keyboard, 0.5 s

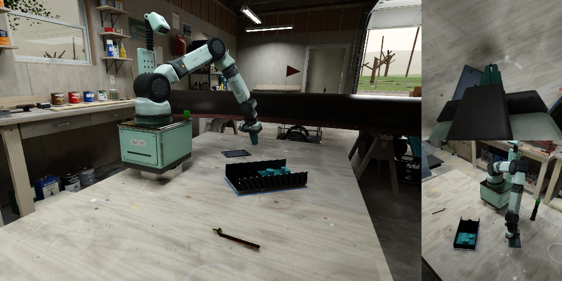R 254 347 1258, 25 94 21, 78 -7 -62, 4. Camera 418, 0 26 97, 100 -1 0

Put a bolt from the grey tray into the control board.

> d67 r21 s90 k9 q8 l14 x4
